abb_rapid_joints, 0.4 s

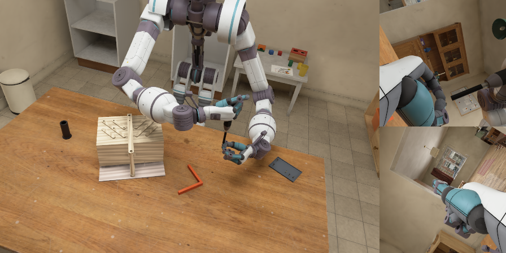R joints 76 5 -64 76 144 -58 11, 552 339 451, -91 40 11, 41 91 5, 0, tips 85 117 99, 32 51 85, 7 49 79. L joints 11 30 6 96 141 -44 -4, 625 314 226, 19 -93 31, -98 -20 -3, 0, tips 24 -51 132, 28 -66 136, 9 -55 82. Torso joints 516. Base. Camera 1587 381 1150, -74 -17 -65, -29 95 8
T_ROB_R: MoveAbsJ [76.5,4.5,-63.6,76.1,143.6,-58.3,11.4], vmax, fine, tool0;
T_ROB_R: g_MoveTo 0.0;
T_ROB_R: Set_thumb [85.1,117.0,98.5];
T_ROB_R: Set_index [31.8,51.4,84.8];
T_ROB_R: Set_middle [6.8,48.6,79.4];
T_ROB_L: MoveAbsJ [11.1,30.1,6.2,96.2,140.8,-44.0,-4.0], vmax, fine, tool0;
T_ROB_L: g_MoveTo 0.0;
T_ROB_L: Set_thumb [24.2,-51.2,132.0];
T_ROB_L: Set_index [27.7,-65.7,136.4];
T_ROB_L: Set_middle [9.0,-55.2,81.8];
Set_torso [515.9];
Set_base [0.0,0.0,0.0];

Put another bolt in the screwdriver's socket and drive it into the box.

T_ROB_R: MoveAbsJ [76.6,4.6,-63.6,76.1,143.4,-58.3,11.3], vmax, fine, tool0;
T_ROB_R: Set_thumb [83.9,118.3,98.8];
T_ROB_R: Set_index [32.5,52.2,81.6];
T_ROB_R: Set_middle [6.9,50.6,75.7];
T_ROB_L: MoveAbsJ [11.0,30.1,6.6,95.3,140.3,-45.2,-5.3], vmax, fine, tool0;
T_ROB_L: g_MoveTo 0.1;
T_ROB_L: Set_thumb [24.4,-52.8,131.8];
T_ROB_L: Set_index [28.0,-62.3,134.2];
T_ROB_L: Set_middle [9.0,-55.1,81.1];
